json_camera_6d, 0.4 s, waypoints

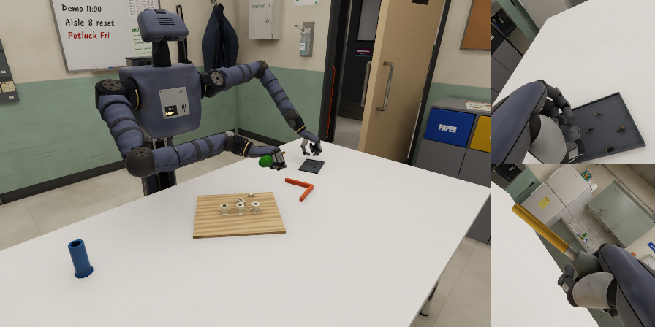R 128 33 1051, 52 85 2, 81 -48 -33, 0, tips 36 63 103, 20 35 73, 6 33 72, -8 28 69, -21 28 68. L 329 -34 1489, 2 97 22, -95 -5 30, 3, tips 17 -34 106, 18 -60 108, 6 -43 74, -10 -40 66, -21 -39 59. Camera 624, 0 -91 -41
{"right": {"position": [0.128, 0.033, 1.051], "rotation": [0.275, -0.187, 0.943, 0.809, -0.484, -0.332], "gripper": 0.000, "thumb": [0.036, 0.063, 0.103], "index": [0.020, 0.035, 0.073], "middle": [0.006, 0.033, 0.072], "ring": [-0.008, 0.028, 0.069], "little": [-0.021, 0.028, 0.068]}, "left": {"position": [0.329, -0.034, 1.489], "rotation": [-0.301, 0.219, -0.928, -0.954, -0.053, 0.297], "gripper": 0.003, "thumb": [0.017, -0.034, 0.106], "index": [0.018, -0.060, 0.108], "middle": [0.006, -0.043, 0.074], "ring": [-0.010, -0.040, 0.066], "little": [-0.021, -0.039, 0.059]}}

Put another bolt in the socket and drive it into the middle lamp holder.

{"right": {"position": [0.130, 0.033, 1.056], "rotation": [0.285, -0.225, 0.932, 0.805, -0.471, -0.361], "gripper": 0.000, "thumb": [0.034, 0.066, 0.102], "index": [0.022, 0.045, 0.056], "middle": [0.005, 0.043, 0.057], "ring": [-0.010, 0.042, 0.050], "little": [-0.022, 0.041, 0.046]}, "left": {"position": [0.334, -0.035, 1.494], "rotation": [-0.292, 0.232, -0.928, -0.956, -0.044, 0.289], "gripper": 0.003, "thumb": [0.017, -0.034, 0.106], "index": [0.018, -0.060, 0.108], "middle": [0.006, -0.043, 0.074], "ring": [-0.010, -0.040, 0.066], "little": [-0.021, -0.039, 0.060]}}
